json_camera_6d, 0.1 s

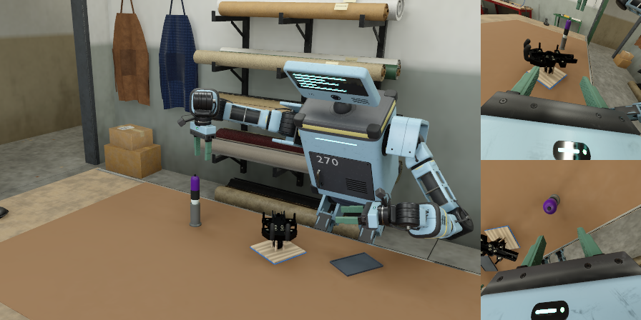R -144 -20 1803, -3 95 30, -60 -26 76, 62. L 338 182 1570, -91 4 42, 39 -29 88, 80. Base. Camera 822, 2 -95 -31
{"right": {"position": [-0.144, -0.020, 1.803], "rotation": [-0.799, 0.154, -0.582, -0.601, -0.260, 0.756], "gripper": 0.062}, "left": {"position": [0.338, 0.182, 1.570], "rotation": [-0.155, -0.958, -0.243, 0.390, -0.285, 0.876], "gripper": 0.080}, "base": [0.000, 0.000, 0.000]}

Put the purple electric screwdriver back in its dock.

{"right": {"position": [-0.144, -0.020, 1.803], "rotation": [-0.798, 0.154, -0.582, -0.601, -0.260, 0.755], "gripper": 0.062}, "left": {"position": [0.350, 0.159, 1.569], "rotation": [-0.158, -0.955, -0.250, 0.349, -0.291, 0.891], "gripper": 0.080}, "base": [0.000, 0.000, 0.000]}
